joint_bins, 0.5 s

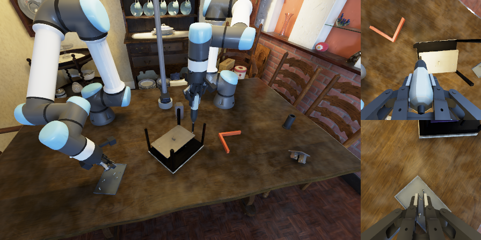R joints -11 10 120 116 75 46, 500 -303 842, -19 31 -93, 85 52 0, 9. L joints 28 -7 107 100 90 -122, 380 97 1038, 0 -1 -100, 50 -87 1, 32. Camera 957 -89 1446, -74 15 -66, 20 98 0

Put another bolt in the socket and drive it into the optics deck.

149 140 133 186 174 153 30 128 128 129 129 128 128 67
